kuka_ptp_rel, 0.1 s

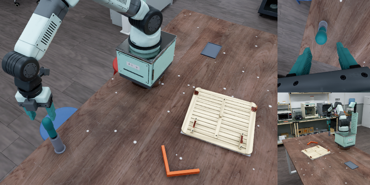R joints 107 44 18 79 -15 57 -28, -67 -606 257, -1 -3 -100, 85 52 -2, 60. Camera 484 -837 903, -37 57 -73, 84 54 0

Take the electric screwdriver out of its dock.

PTP_REL {A1 0.31, A2 0.58, A3 0.02, A4 0.41, A5 0.03, A6 -0.52, A7 0.33}
GRIP(60.1)
